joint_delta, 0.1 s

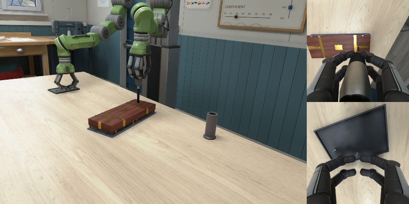R joints -22 29 25 35 36 -106 -116, 587 21 17, 0 5 -100, -99 14 1, 8, tips 18 -12 130, 18 12 130, -18 12 130, -18 -12 130. L joints 40 2 89 12 48 -129 23, 455 505 177, 2 -2 -100, -96 -28 -1, 11, tips 19 13 144, 18 -14 145, -18 -12 144, -18 12 144. Torso joints 700. Base. Camera 1109 1362 423, -62 -72 -32, -76 64 5

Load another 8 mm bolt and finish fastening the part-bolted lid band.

R499497498504495506493501t500500500i500500500m500499500r500501500 L500500502499501498501489t497483492i508526486m508522489r508476487 B500500500
